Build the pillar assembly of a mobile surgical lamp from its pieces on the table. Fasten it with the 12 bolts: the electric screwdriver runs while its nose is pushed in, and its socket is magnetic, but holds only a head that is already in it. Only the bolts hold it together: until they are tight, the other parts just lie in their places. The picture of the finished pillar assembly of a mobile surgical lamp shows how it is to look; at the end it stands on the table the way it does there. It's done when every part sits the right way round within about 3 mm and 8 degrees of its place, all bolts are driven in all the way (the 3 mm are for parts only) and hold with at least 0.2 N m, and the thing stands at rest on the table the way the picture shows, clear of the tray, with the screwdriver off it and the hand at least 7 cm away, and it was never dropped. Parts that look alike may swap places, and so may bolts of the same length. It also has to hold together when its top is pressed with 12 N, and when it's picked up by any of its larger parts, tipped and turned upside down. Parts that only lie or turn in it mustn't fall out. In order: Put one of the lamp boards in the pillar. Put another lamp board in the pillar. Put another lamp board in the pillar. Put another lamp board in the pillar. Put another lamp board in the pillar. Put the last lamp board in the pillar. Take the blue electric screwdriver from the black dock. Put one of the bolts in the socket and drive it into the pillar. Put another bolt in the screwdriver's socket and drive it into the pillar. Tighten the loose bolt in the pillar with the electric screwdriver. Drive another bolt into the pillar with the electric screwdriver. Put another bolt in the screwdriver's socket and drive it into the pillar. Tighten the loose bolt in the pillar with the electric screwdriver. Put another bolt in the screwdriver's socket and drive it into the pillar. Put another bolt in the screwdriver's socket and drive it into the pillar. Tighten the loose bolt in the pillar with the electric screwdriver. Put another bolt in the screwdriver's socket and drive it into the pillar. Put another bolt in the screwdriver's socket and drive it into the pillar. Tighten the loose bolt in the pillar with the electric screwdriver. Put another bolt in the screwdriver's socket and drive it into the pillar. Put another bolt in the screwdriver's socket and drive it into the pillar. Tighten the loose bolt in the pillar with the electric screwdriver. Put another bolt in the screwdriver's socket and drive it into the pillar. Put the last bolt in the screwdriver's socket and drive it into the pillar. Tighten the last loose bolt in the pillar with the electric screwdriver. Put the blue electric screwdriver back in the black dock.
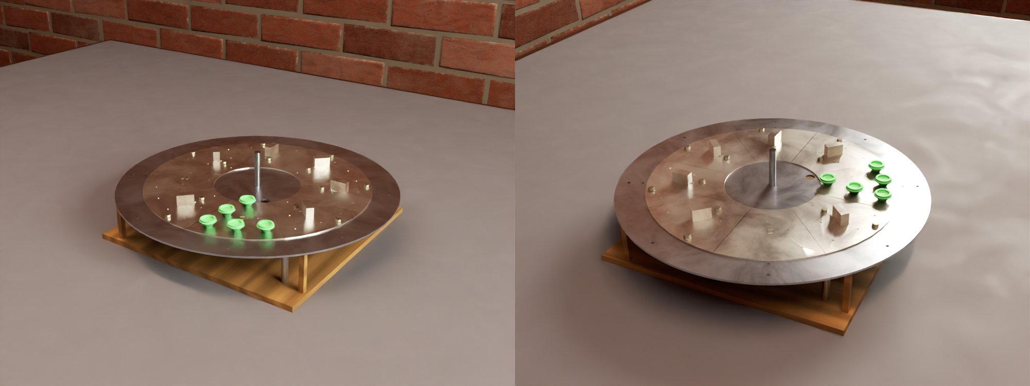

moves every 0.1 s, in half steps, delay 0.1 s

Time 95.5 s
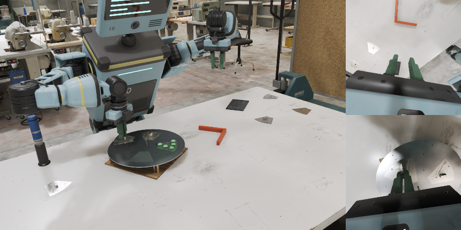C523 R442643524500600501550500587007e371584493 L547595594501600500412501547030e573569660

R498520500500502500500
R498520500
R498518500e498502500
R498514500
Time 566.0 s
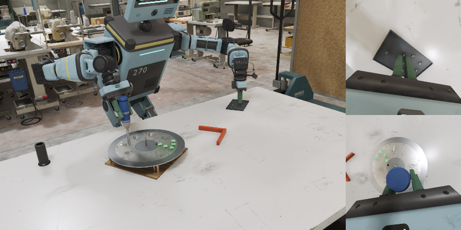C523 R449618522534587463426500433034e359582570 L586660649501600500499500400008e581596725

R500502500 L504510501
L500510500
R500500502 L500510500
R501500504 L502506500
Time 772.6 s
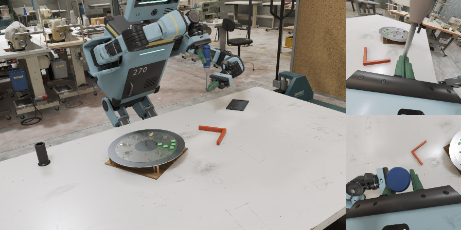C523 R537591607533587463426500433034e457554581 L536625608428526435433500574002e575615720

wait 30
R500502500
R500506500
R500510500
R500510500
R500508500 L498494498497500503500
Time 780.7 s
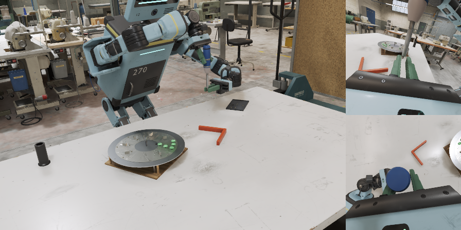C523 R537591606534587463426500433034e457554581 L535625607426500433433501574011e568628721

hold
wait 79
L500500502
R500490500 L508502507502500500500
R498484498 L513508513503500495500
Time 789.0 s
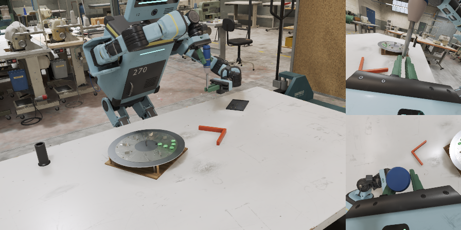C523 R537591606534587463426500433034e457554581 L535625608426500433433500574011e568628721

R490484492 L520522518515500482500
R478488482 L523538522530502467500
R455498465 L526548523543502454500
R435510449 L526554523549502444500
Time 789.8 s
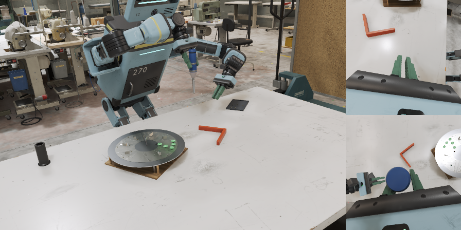C523 R518592590534586463426501433034e439556568 L547641618449572453439509579011e579604721

R420516436 L545514527493550438500
R416514436 L539510520484558446500e503482503
R419510440 L534506515481562453500
R419512440 L532510515482564455500
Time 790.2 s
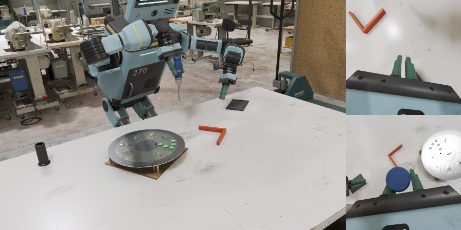C523 R500595576534586463426501433034e418561560 L557644623470588462482534592011e581597721

R421516439 L532510517484566454500
R421516438 L532504515486568456500
R419516438 L532504515488568455500
R421516439e401524516 L532504515491566457500
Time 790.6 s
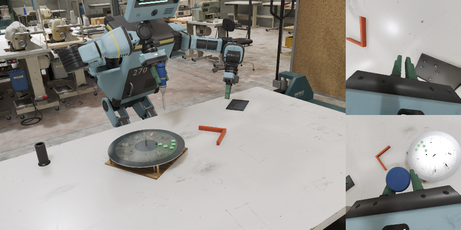C523 R482599563534586463426500433034e395567558 L564646627482591464541540582011e581595723

R426520444 L534504517493568457500e503486512
R436522453 L534504515495568458500
R458534466 L534508515499568457500
R477544480 L532514515501568459500
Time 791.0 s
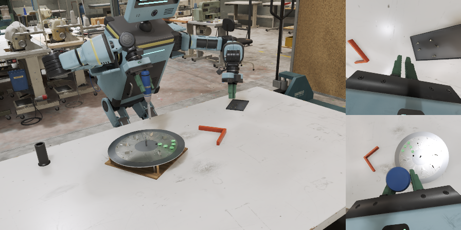C523 R467604551534586463426500433034e376573562 L572647630494594465586522547011e581593726

R490546492 L527526512501556467500
R496540499 L521540512503542475500
R498530502 L512546508501522485500
R498516502 L504542501501508494500
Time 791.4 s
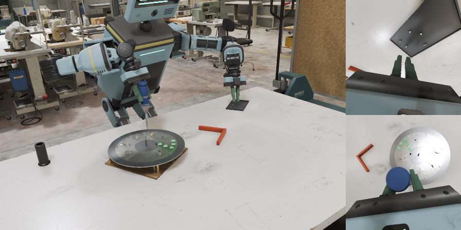C523 R465614550534586463426500433034e371577564 L577653633503594467599500511011e581594727

R500506500 L500532500
L500518498
L500508500
hold
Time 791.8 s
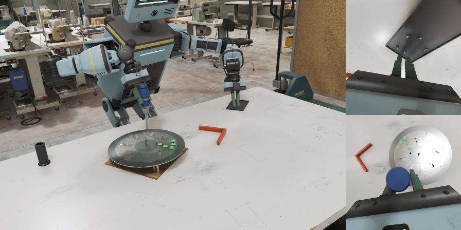C523 R465616550534586463426500433034e371578564 L577659632504594468600499509011e581597727

hold
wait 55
R500502502 L499502504
R500506502 L500504510
R500508502 L500506510
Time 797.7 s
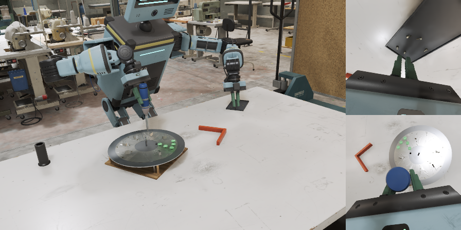C523 R466616550534586463426500433034e371578564 L577659633504594467600499510011e581597727

R500506502 L500506508
R500506502 L499508504
R502506502 L498508502
L500508502
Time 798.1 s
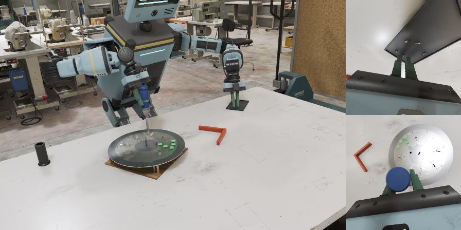C523 R466618550534586463426500433034e371579564 L577661634504594467600499510011e581597729

L500508502e500496500
hold
hold
hold
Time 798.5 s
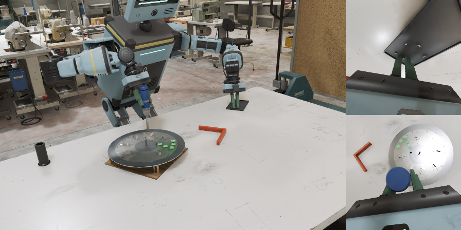C523 R466618550533586462426500433034e371579564 L577662635504594467600499510011e581597729

hold
hold
hold
hold
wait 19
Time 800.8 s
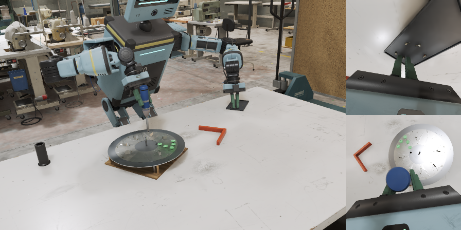C523 R466618550533586462426500433034e371579564 L577662635504594467600499510011e581597729

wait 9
L500500500500500500496
R500498500
R500496500
R498496500
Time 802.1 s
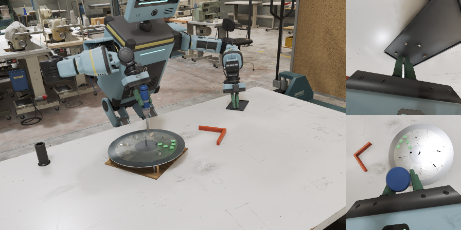C523 R466618550534586463426500433034e371579564 L577662635504594467600499510007e581597729

R496496501
hold
R500496498
hold
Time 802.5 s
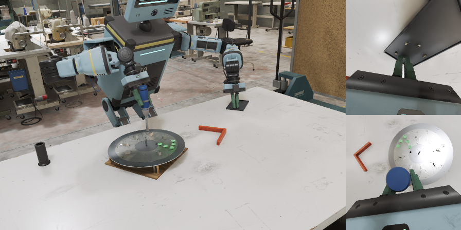C523 R465618550534587463426500433034e370579564 L577662635504594467600499510007e581597729

R502496498
R504498499 L500500500
hold
R502498502
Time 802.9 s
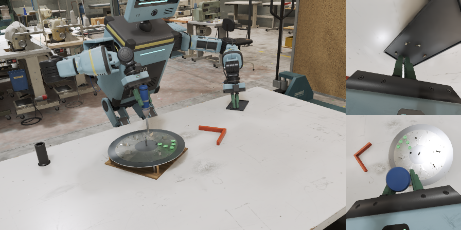C523 R466617550534586463426500433034e371579564 L577662635504594467600499510007e581597729

R503498503
hold
R499500504
hold
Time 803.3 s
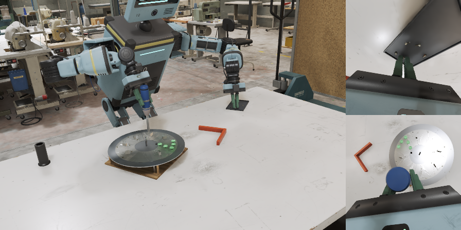C523 R466617550534586463426500433034e371579564 L577662635504594467600499510007e581597729

R497498503
R496498501
R496498499
hold
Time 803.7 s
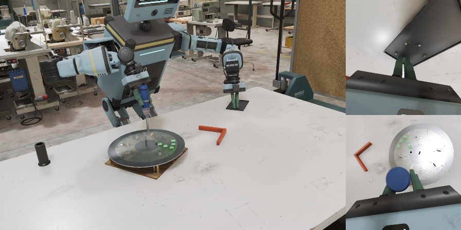C523 R466618550534586463426500433034e371579564 L577662635504594467600499510007e581597729

R498498498
R500498498
R502498498
hold
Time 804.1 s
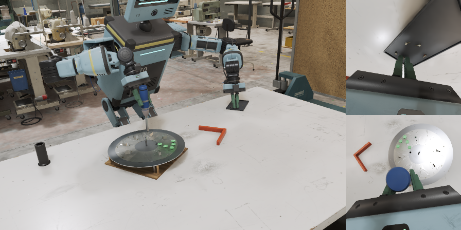C523 R465618550534586463426500433034e370579564 L577662635504594467600499510007e581597729

R504498499
R504500501
R503500503
R501498504
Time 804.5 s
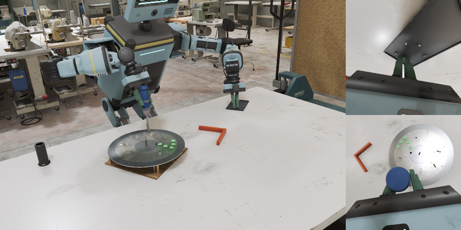C523 R466618550534586463426500433034e371579564 L577662635504594467600499510007e581597729

R501498504
R498498502
R497498503
R494498501
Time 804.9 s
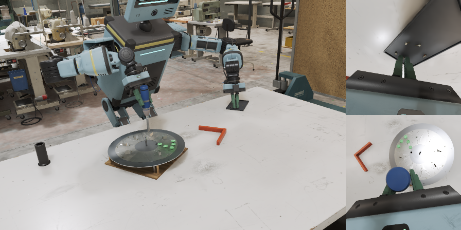C523 R466618550534586463426500433034e371579564 L577662635504594467600499510007e581597729

hold
R500498498
R502500498
hold
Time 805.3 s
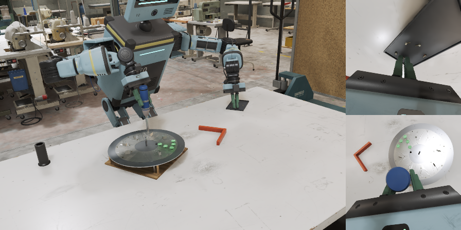C523 R466618550534586463426500433034e371579564 L577662635504594467600499510007e581597729

hold
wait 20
R502498500 L500496500
R502496500 L502490502
R502496502 L507490505
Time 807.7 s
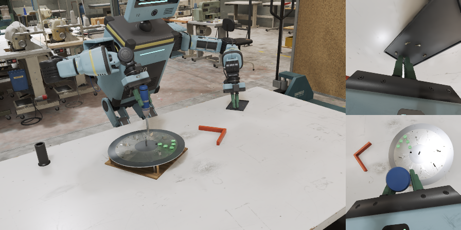C523 R466618550534587463426500433034e371579564 L577662635504594467600499510007e581597729

R501498504 L514492509
L514500509
R497498503 L510506506
R496498501 L503510503
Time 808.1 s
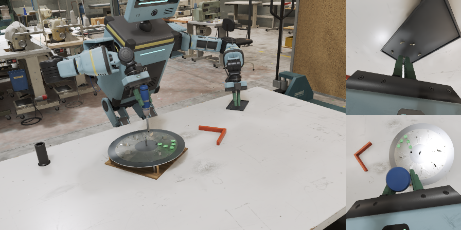C523 R466618551534586463426500433034e371579564 L580661636504594467600499510007e581596730

R496498499 L500508502500500500507
R497498497
R497498497 L500502500
R501498496
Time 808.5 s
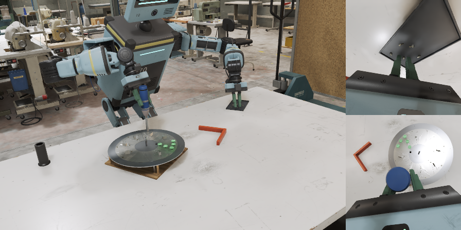C523 R465618550534586463426500433034e370579564 L580662637504594467600499510014e581597731

R503498497
R504498499
R504498499
R504498499
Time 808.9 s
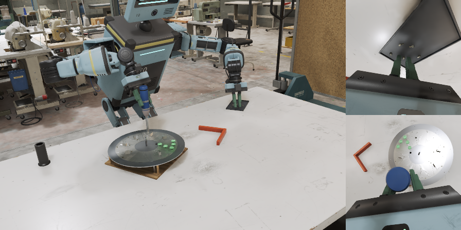C523 R466618550534587463426500433034e371579564 L580662637504594467600499510014e581597731

R504498501
R503498503
R501498506
R497498507
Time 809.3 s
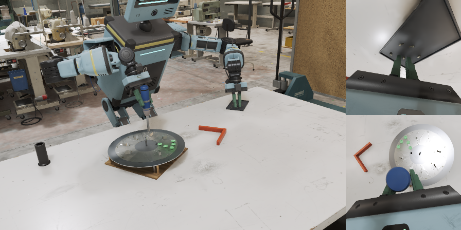C523 R467618550534586463426500433034e372579563 L580662637504594467600499510014e581597731

hold
R497498503
R496498501
R494498499
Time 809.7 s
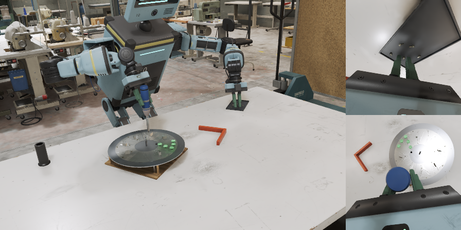C523 R466618551534586463426500433034e371579564 L580662637504594467600499510014e581597731

hold
R498498498
R499498496e498492500
R501498496
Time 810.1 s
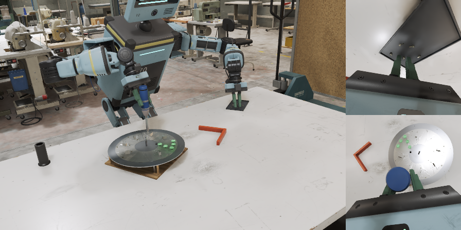C523 R465618550534586463426500433034e370579564 L580662637504594467600499510014e581597731

R501498496
R503500497
R504500501
R505500503
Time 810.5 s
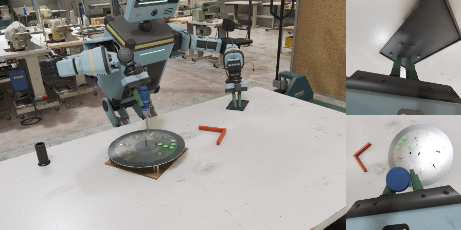C523 R466618549534586463426500433034e370578564 L580662637504594467600499510014e581597731

R505500503
R503500503
R501500504
R499500504
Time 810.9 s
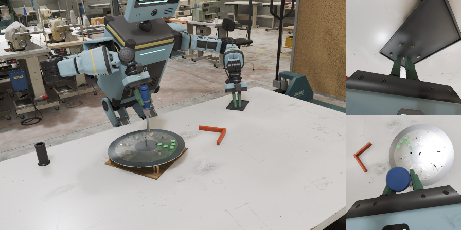C523 R466618550534586462426500433034e372578564 L580662637504594467600499510014e581597731

R497500505
hold
R496498501
R496496501
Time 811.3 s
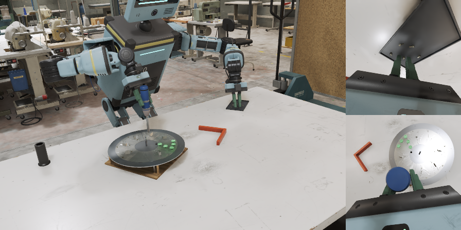C523 R466618551534586463426500433034e371578564 L580662637504594467600499510014e581597731

R496498499
R497498497
hold
R499498496
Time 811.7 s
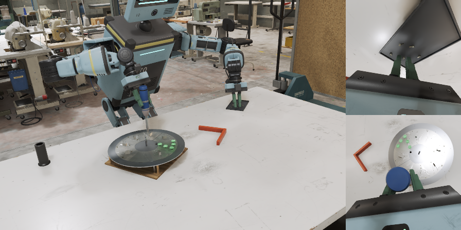C523 R465618550534586463426500433034e370578564 L580662637504594467600499510014e581597731

R501498496
R502498500
R503498503
hold
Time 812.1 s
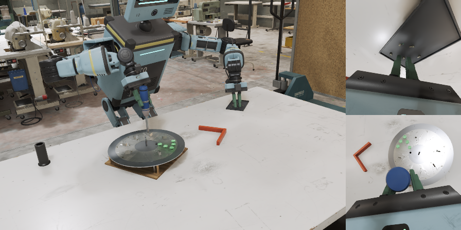C523 R466618550534587463426500433034e370578564 L580662637504594467600499510014e581597731

hold
R500498502
hold
hold
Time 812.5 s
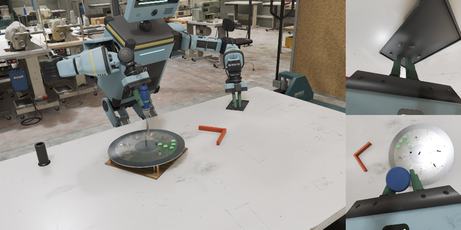C523 R466618550534586463426500433034e371578564 L580662637504594467600499510014e581597731

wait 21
R498500500 L502492500
R498502498 L502482502500500502503
L500476498509500502500
R500502498 L497474495521500502495
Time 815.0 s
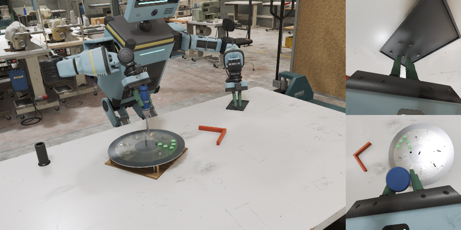C523 R466618550534586463426500433034e371579564 L580660637503595468600500510014e581596731

L496482493533500503500
R500500500 L501494494542498505500
R500500502 L501506494536500504500
L499516496521500502500
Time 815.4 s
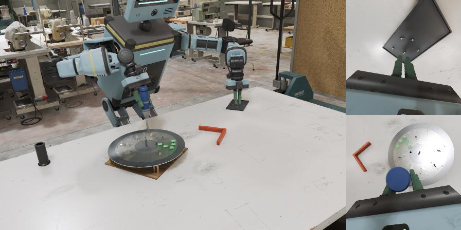C523 R466619550534587463426500433034e371579564 L580657635501599490599500510009e581593718

R498500502 L500518500510500500500
R496500501 L500516502
hold
R500500498 L500504500
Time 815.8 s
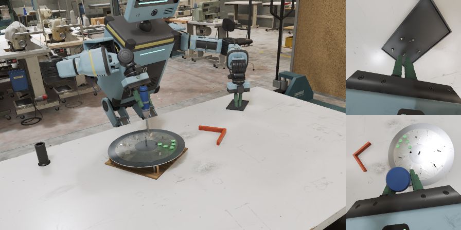C523 R465619550534586463426500433034e370579564 L580660635500600500600500510009e580594711

hold
R502500498
R502500500
R500500500
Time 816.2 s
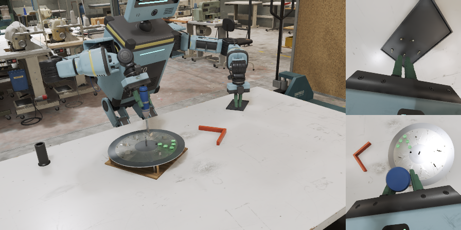C523 R466619550534587463426501433034e370579564 L580661635500600500600500510009e580594712

hold
hold
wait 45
R500502502 L502502498
R500504502 L502506498
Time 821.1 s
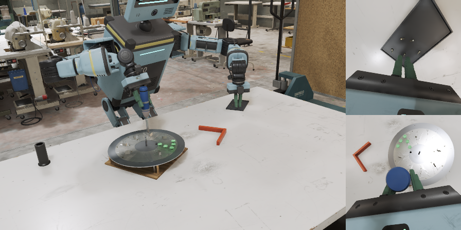C523 R466619550534586463426500433034e370579564 L580661635500600500600500510009e580594712

R500508502 L502510500
R500510500 L500510500
L500508498
L500506498
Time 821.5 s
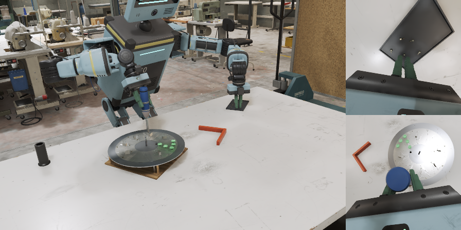C523 R466619550534586462426500433034e370579564 L580662635500600500600500510009e580595711

L500504500
hold
hold
hold
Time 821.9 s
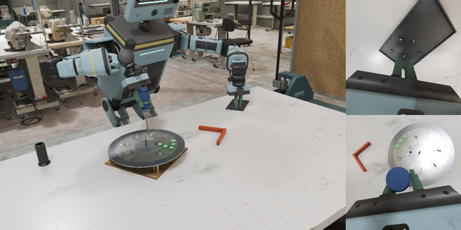C523 R466619550534586462426500433034e370579564 L580663635500600500600500510009e580596711

hold
hold
hold
hold
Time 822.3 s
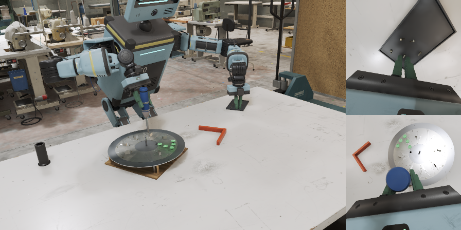C523 R466620550534586462426500433034e370579564 L580663635500600500600500510009e580596711

hold
R500506500
hold
R502506500
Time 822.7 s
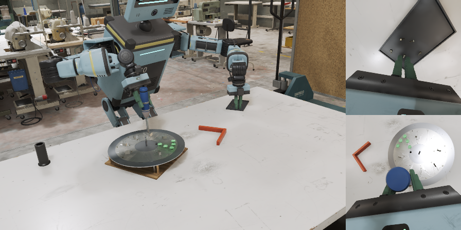C523 R466620550534586462426500433034e370579564 L580663635500600500600500510009e580596711

hold
R502502500
R500500500
R500500500
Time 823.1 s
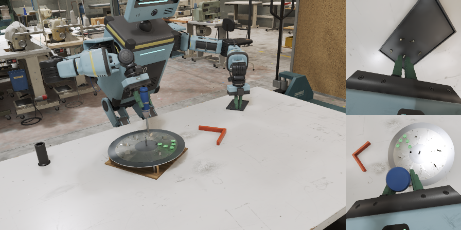C523 R466619550533586463426500433034e371579564 L580663635500600500600500510009e580596711

R500500500
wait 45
L500500500500500500503
L500500500500500500503
R500500500 L500500500500500500503
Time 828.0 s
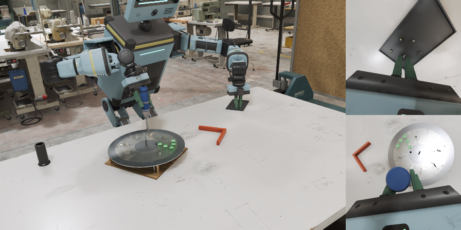C523 R466619550534586463426500433034e371579564 L580663635500600500600500510012e580596711

L500500500500500500495
hold
hold
R500498500
